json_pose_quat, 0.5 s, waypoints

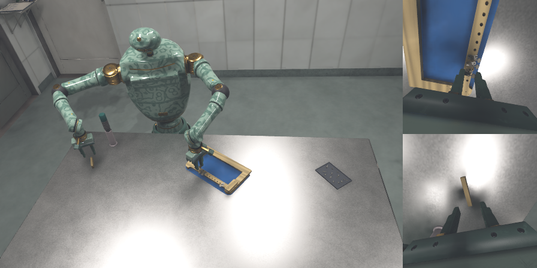R 433 -416 60, 1 1 -100, 24 -97 -1, 46. L 622 202 60, 0 1 -100, 69 -72 -1, 24. Base. Camera 1756 280 1282, -75 -3 -66, 6 99 -11
{"right": {"position": [0.433, -0.416, 0.060], "rotation": [0.004, -0.992, -0.123, -0.003], "gripper": 0.046}, "left": {"position": [0.622, 0.202, 0.060], "rotation": [0.006, -0.927, -0.375, -0.001], "gripper": 0.024}, "base": [0.000, 0.000, 0.000]}

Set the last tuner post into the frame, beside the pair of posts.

{"right": {"rotation": [0.003, -0.992, -0.124, -0.003]}, "left": {"position": [0.623, 0.194, 0.057], "rotation": [0.008, -0.925, -0.381, -0.001], "gripper": 0.000}}
